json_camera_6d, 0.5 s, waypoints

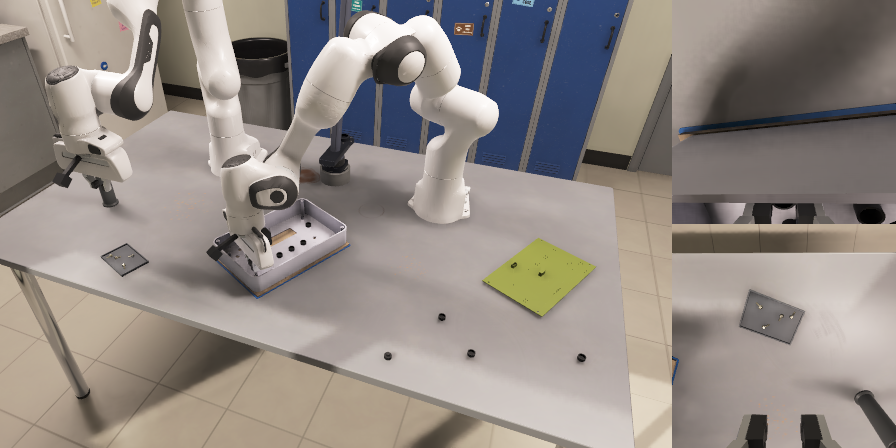R -584 -97 1253, 1 80 60, -93 -21 30, 22. L -211 101 1295, 6 87 48, -52 -38 76, 15. Camera 880, -1 -81 -59
{"right": {"position": [-0.584, -0.097, 1.253], "rotation": [-0.371, 0.557, -0.743, -0.929, -0.211, 0.305], "gripper": 0.022}, "left": {"position": [-0.211, 0.101, 1.295], "rotation": [-0.851, 0.297, -0.433, -0.522, -0.384, 0.762], "gripper": 0.015}}

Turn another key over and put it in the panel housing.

{"right": {"position": [-0.584, -0.097, 1.252], "rotation": [-0.370, 0.557, -0.743, -0.929, -0.211, 0.305], "gripper": 0.022}, "left": {"position": [-0.209, 0.104, 1.295], "rotation": [-0.850, 0.314, -0.422, -0.526, -0.485, 0.699], "gripper": 0.000}}
